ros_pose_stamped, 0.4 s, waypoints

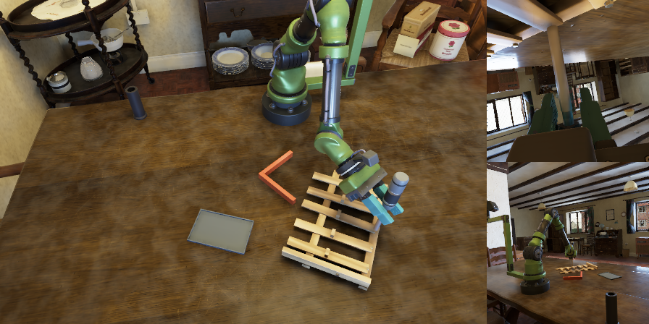R 516 119 858, 76 49 -44, -54 84 0, 29. Camera 884 -242 1508, -66 6 -74, 14 99 -4
pose: {position: {x: 0.5158, y: 0.1192, z: 0.8576}, orientation: {x: -0.240, y: 0.813, z: 0.151, w: 0.509}}
gripper: {position: 0.0288}

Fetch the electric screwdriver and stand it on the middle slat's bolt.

pose: {position: {x: 0.5158, y: 0.1192, z: 0.8551}, orientation: {x: -0.239, y: 0.813, z: 0.151, w: 0.509}}
gripper: {position: 0.0257}
